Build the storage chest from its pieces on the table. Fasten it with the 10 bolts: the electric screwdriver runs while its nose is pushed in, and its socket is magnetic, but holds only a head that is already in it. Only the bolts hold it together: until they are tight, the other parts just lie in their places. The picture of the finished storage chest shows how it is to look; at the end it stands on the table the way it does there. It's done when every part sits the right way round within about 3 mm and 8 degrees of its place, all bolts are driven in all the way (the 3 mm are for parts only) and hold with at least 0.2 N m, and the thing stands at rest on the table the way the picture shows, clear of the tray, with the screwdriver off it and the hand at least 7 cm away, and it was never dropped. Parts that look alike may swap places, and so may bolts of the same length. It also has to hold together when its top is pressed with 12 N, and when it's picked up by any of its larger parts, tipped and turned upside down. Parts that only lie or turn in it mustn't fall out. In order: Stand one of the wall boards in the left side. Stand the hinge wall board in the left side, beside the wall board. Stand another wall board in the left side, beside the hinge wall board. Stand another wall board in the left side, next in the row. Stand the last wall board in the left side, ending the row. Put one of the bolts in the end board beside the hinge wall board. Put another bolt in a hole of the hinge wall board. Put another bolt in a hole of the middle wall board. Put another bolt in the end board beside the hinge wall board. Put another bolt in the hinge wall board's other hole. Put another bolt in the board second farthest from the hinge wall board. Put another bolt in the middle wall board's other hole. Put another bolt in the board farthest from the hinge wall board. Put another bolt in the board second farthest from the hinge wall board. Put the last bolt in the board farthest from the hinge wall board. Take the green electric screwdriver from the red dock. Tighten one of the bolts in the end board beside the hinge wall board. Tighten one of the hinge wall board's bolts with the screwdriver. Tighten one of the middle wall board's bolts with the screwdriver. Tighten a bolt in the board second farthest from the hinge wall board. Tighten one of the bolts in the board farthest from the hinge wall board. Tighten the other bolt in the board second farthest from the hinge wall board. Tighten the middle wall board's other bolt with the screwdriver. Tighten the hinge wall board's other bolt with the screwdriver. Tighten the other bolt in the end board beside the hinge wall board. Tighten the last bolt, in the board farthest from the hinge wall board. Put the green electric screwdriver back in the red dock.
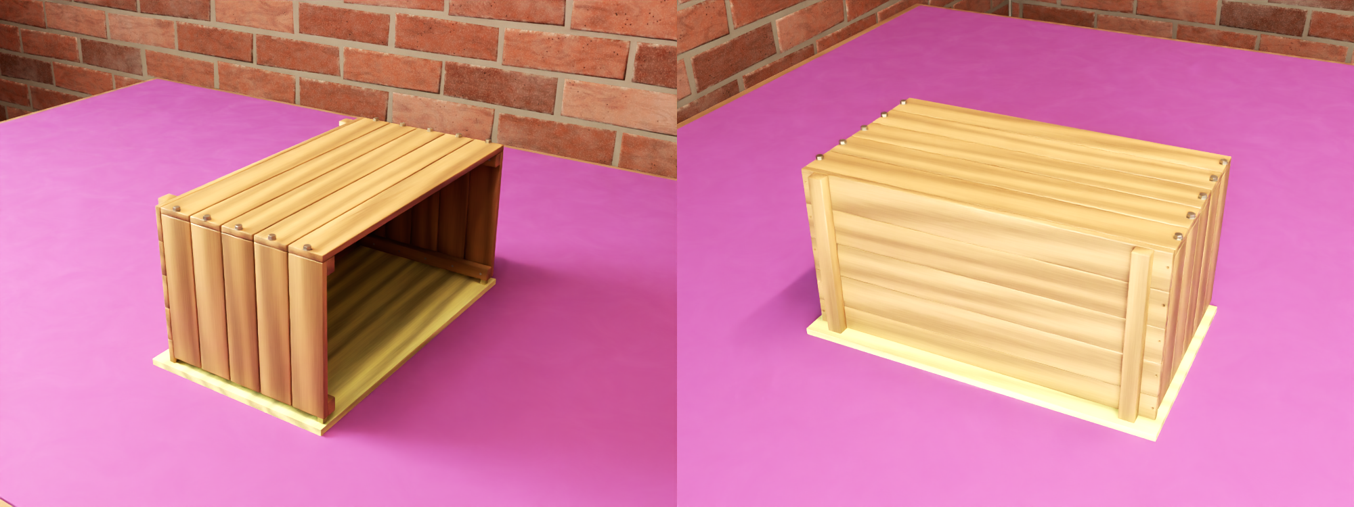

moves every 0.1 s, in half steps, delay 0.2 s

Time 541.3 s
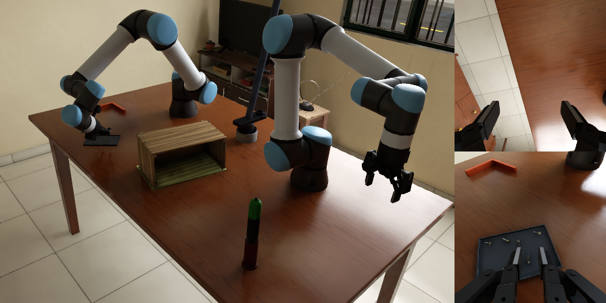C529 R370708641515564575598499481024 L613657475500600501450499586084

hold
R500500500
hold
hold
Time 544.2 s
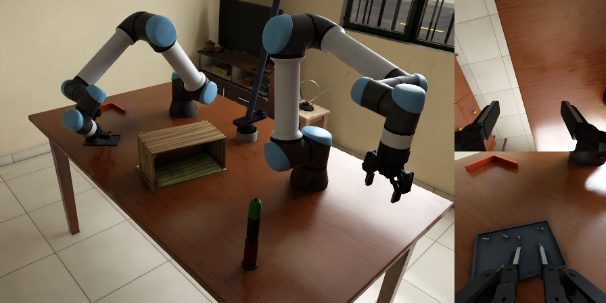C529 R370711641512564576599500484027 L613657475500600501450499586084

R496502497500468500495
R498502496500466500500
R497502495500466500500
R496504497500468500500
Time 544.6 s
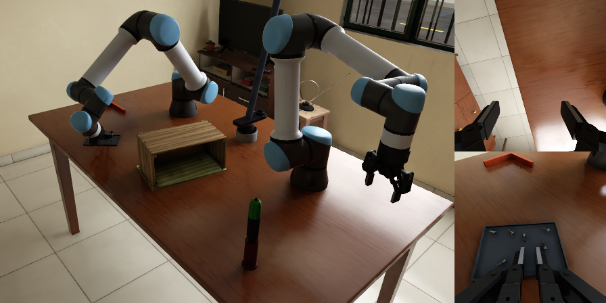C529 R369711640497564577600499505014 L613657475500600501450499586084

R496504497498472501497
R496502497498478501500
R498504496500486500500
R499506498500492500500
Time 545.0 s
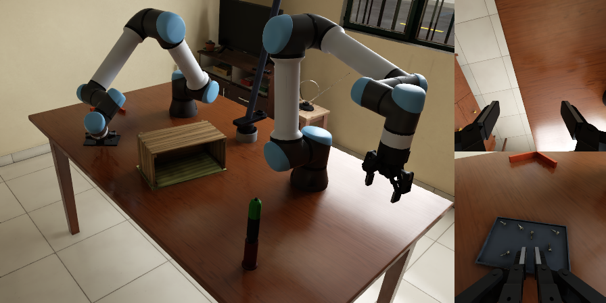C529 R368712639481564574597499526011 L613657475500600501450499586084

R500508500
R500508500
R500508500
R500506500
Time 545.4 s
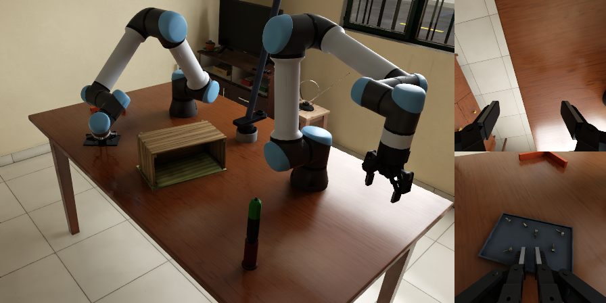C529 R368713639477564573595499531011 L613657475500600501450499586084

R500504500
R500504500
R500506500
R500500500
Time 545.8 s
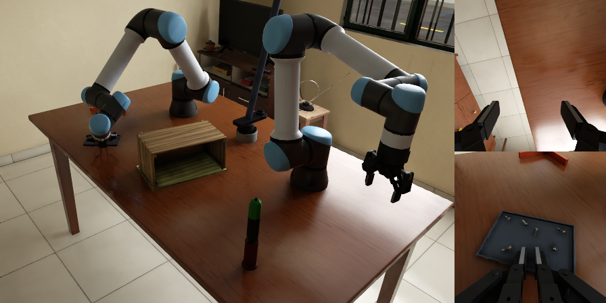C529 R368715639477564573595499531011 L613657475500600501450499586084

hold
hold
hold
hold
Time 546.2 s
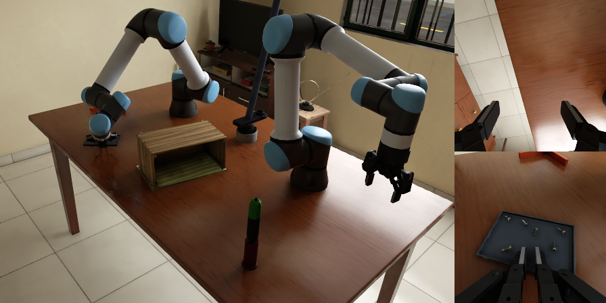C529 R368715639477564573595499531011 L613657475500600501450499586084

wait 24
R500500500500500500503
R500500500500500500503
R500500500500500500494
hold
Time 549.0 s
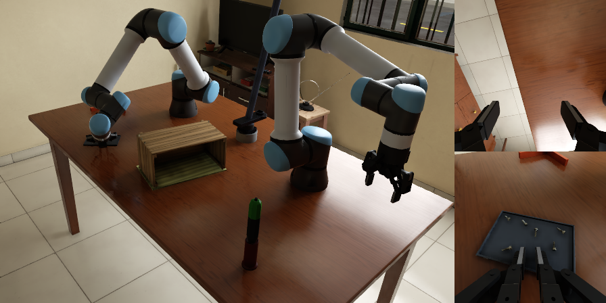C529 R368715639477564573595499531014 L613657475500600501450499586084

hold
hold
hold
hold
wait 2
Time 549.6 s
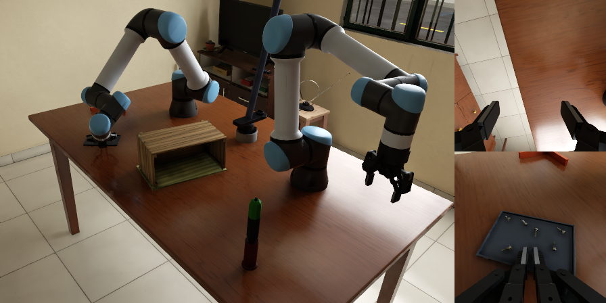C529 R368715639477564573595499531008 L613657475500600501450499586084

R500500500500500500492
hold
hold
hold
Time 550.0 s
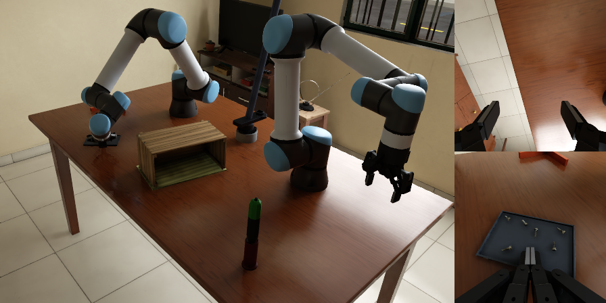C529 R368715639477564573595499531000 L613657475500600501450499586084

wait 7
R500500500500500500514
R500500500500500500511
hold
hold
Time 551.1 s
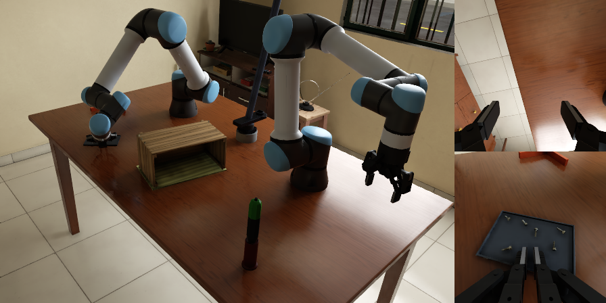C529 R368715639477564573595499531014 L613657475500600501450499586084

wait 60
R500498500
R500490500
R501480502500500500505
R501468502496500500500
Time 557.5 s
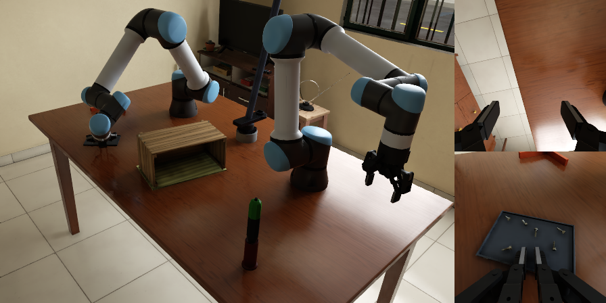C529 R368714639477564573595499531011 L613657475500600501450499586084

R501460502490502499519
R498462501478504494500
R496472502467504490525
R496476505458504489500
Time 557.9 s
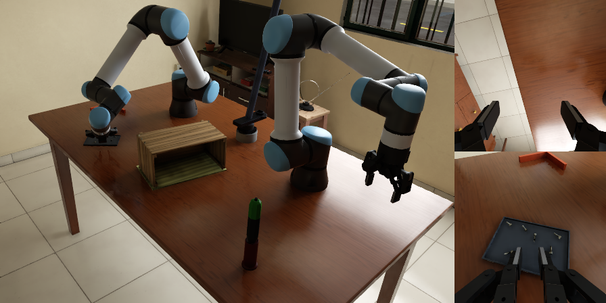C529 R368707639478569569595500530036 L613657475500600501450499586084

R496474505449506487520
R496472505448506485500
R496470505447506486500
R497474504452506487505
